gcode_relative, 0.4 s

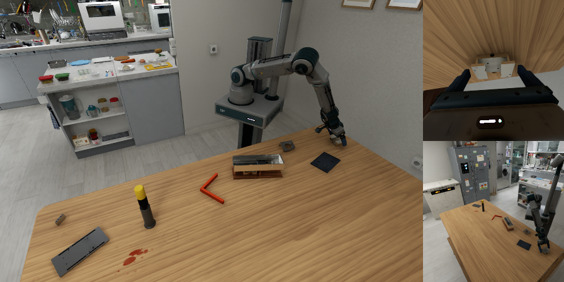R -101 582 37, -39 36 -84, -68 -73 0, 109. Base. Camera 1205 577 811, -66 -47 -59, -57 82 -2

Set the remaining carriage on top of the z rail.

G91 G1 X0.3 Y-0.2 Z0.0 A-0.1 B0.1 C0.1 S71.4
